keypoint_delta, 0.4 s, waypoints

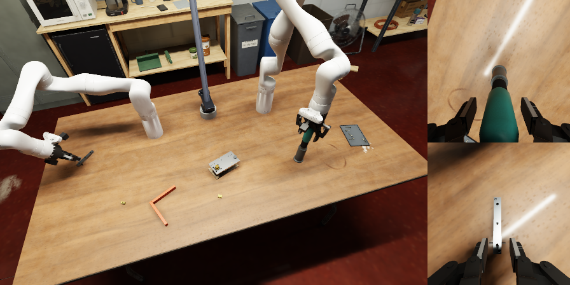R -738 851 662, 17 90 40, 92 0 -39, 31. L 372 737 659, 0 100 -1, -71 0 71, 62. Camera 923, -4 76 65, 100 5 0

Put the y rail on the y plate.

R502507499504500498504499498 L498412501500500501500500501
